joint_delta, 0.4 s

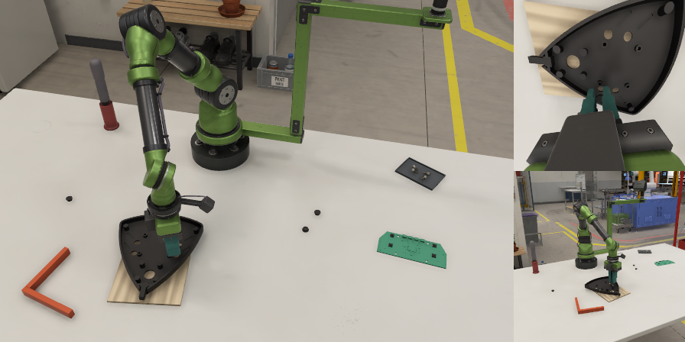R joints 32 35 42 110 -46 54 76, 401 12 47, 1 0 -100, -89 -45 -1, 15. Camera 1006 356 878, -72 -18 -67, -24 97 0

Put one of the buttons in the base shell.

R493518483502489477511485
